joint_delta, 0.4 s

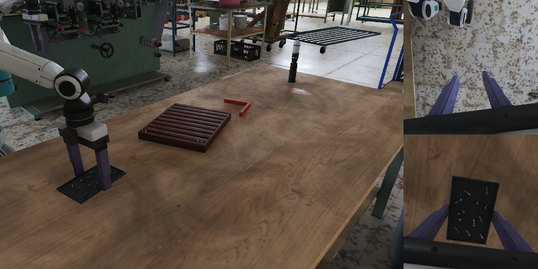R joints 57 114 -88 78 -70 66 -57, 163 -725 82, 0 0 -100, 29 -96 0, 96. L joints 74 65 -56 126 -83 111 -100, 350 281 219, -1 0 -100, -34 94 1, 51. Torso joints 336. Base. Camera -38 -1405 559, 57 67 -47, 76 -65 0

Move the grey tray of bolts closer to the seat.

R500543526653450495415490 L503501502499504502499500 T497 B500500500
